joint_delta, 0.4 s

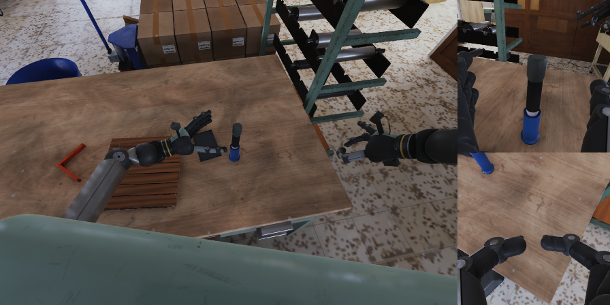R joints 5 67 -5 117 -64 -3 154, 502 -292 243, 41 51 -76, 77 -64 -2, 14, tips 0 -17 129, 23 103 129, 0 15 130, -23 103 129. L joints -3 28 -6 96 -49 22 108, 528 114 209, 50 -87 0, -87 -50 0, 126, tips 0 76 145, 23 -74 147, 0 -74 147, -23 -74 146. Torso joints 818. Base. Camera 121 8 769, 51 7 -86, 14 -99 0

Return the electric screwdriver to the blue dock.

Rt500500500i500501499m500500500 L488509518524495501518500t500500500i500500500m500500500r500501500 B500500500
